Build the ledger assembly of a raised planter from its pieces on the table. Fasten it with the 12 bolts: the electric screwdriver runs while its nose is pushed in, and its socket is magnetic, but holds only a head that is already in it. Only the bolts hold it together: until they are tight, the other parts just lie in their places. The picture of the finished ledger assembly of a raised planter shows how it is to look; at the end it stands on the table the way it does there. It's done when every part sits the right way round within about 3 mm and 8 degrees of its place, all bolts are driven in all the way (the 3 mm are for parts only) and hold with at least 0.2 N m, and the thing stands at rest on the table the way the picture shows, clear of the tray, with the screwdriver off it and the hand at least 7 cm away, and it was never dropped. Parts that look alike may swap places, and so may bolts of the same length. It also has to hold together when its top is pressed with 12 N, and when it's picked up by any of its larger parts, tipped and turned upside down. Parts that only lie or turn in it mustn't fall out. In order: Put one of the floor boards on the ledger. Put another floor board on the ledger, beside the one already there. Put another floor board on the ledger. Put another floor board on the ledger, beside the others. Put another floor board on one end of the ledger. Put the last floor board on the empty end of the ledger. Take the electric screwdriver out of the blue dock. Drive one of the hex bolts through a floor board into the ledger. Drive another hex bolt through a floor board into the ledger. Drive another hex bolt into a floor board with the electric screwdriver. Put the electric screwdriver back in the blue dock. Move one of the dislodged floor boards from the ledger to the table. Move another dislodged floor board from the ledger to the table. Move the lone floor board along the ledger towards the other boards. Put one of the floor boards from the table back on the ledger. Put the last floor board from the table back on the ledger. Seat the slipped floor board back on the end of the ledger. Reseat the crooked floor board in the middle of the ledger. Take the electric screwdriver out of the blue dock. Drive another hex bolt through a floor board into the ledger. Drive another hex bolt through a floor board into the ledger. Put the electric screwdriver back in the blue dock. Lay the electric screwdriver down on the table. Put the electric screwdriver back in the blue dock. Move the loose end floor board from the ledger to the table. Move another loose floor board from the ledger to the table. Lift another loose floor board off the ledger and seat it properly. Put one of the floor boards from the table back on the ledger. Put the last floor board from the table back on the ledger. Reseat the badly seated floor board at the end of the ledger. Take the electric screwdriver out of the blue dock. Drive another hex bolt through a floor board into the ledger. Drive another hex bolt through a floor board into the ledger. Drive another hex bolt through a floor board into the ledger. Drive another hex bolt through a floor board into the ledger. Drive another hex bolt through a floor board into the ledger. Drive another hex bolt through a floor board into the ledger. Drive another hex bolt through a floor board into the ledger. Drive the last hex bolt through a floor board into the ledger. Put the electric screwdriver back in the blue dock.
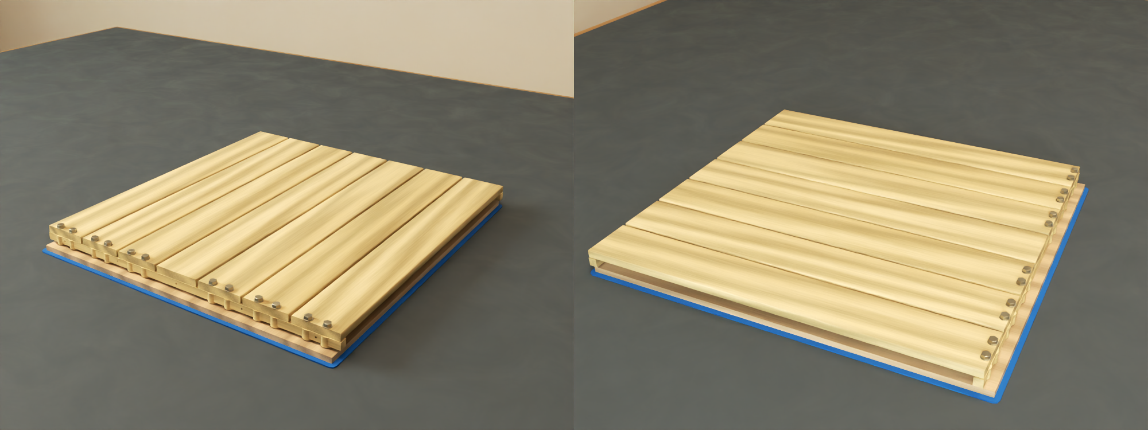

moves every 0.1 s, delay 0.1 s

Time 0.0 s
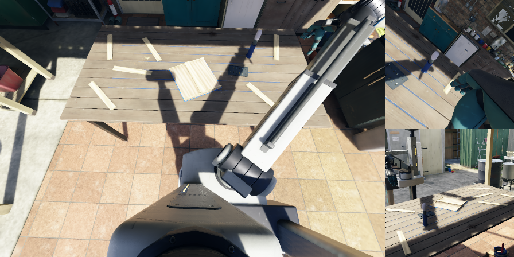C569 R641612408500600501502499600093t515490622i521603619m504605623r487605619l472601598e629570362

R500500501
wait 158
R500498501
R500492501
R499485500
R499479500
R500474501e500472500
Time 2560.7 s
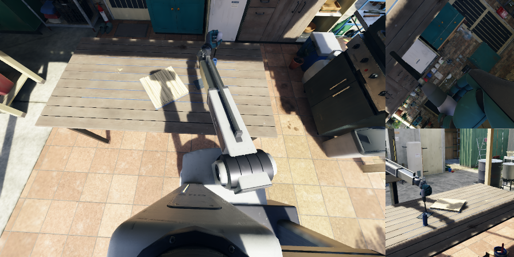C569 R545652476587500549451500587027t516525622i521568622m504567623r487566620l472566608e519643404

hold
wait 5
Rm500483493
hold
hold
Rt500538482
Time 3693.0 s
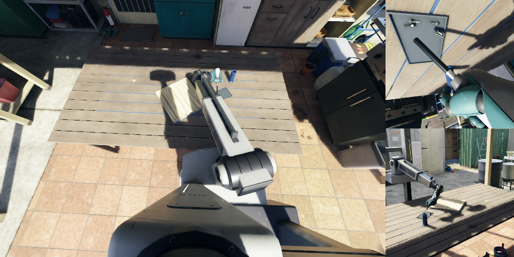C569 R559687421600493503504576565000t536565602i518532574m505529574r492526568l481527569e514659381

R491510514487488503500
R490512514486487503500
R490513514486488503500r500501488
R490514513486488503500
R489515511486488503500
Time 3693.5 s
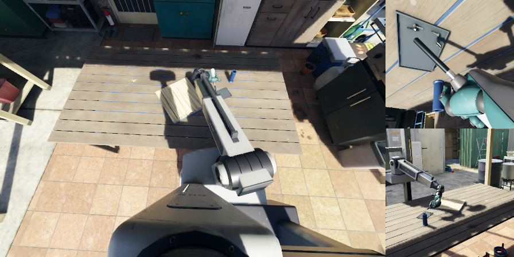C569 R553694429596500527489590543000t536565602i518532574m505529574r492526568l481527569e513659385

R488516509486488503500t498502498l501500480
R488518507486488503500
R489520507486488503500
R491521506487489502500
R493519504490491502500
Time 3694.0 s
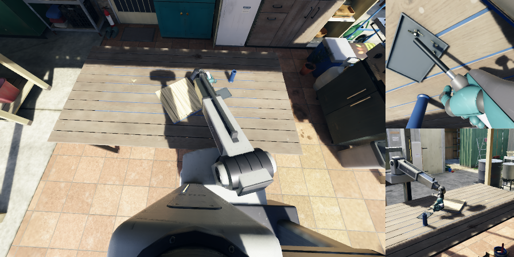C569 R546705434588511546480597515000t535566601i518532574m505529574r492526568l480527569e512663388

R495515502493494502500t499501500
R497508501496497502500l502501480
hold
hold
hold
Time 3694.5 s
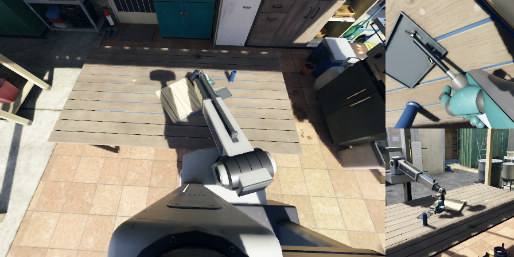C569 R544709435585516550478597507000t535565601i518532574m505529574r492526568l481527569e512665388

Rr499501487
hold
hold
hold
hold
hold
hold
hold
hold
Rr500501488
hold
Rt499502500
hold
hold
Rt499502499
hold
Rt499502498
hold
hold
Rt499502499
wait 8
Rr500501487
hold
hold
hold
hold
Rl501500480
hold
hold
hold
R501499500501500499500
R500497498503501496500l502501480
R500496498505502494500
R500496498505502493500
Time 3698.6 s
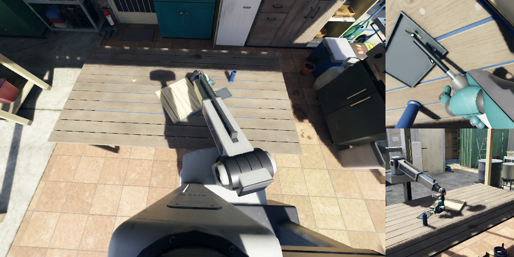C569 R544708434586511549482598511000t535565602i518532574m505529574r492526568l480527569e510666387

R500496498505502492500
R500497498505502492500
R499497498506502492500
R498497498506502493500
R498497498505502493500r500501488
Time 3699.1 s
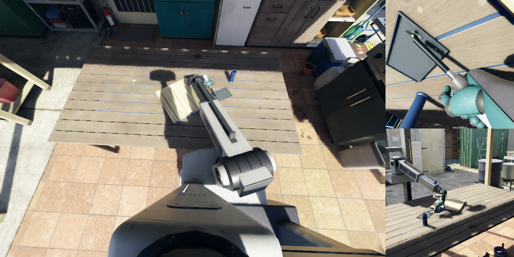C569 R544706433588492546497598522000t535565602i518532574m505529574r492526568l481527569e505672385

R499497497505502492500t499503499
R500497497505502492500
R499497498505502493500
R499497497505502492500
R499498497506502492500
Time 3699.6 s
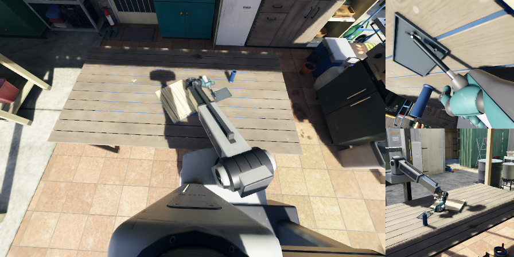C569 R543703431587473541514594532000t536565602i518532574m505529574r492526568l481527569e501679384

R500499498505501494500
R501500499502501497500
R502501500
R502501501t498502498
R502501501
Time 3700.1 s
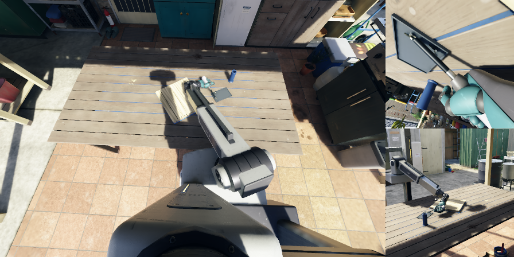C569 R543703430586466538521591536000t536565602i518532574m505529574r492526568l481527569e500683384

R502502501
R502502501
R502501501t499502499
R502501500
R502501500
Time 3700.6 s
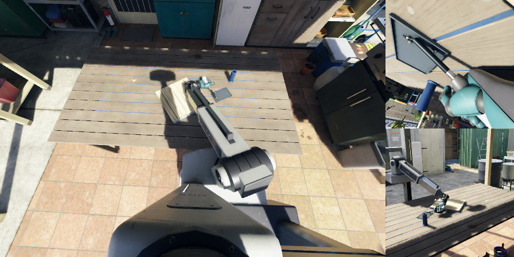C569 R543704431586466538521591536000t535566601i518532574m505529574r492526568l481527569e500684384

R502501500
R502502501r499501488
hold
R501500500500500500500t499502499
R500499500
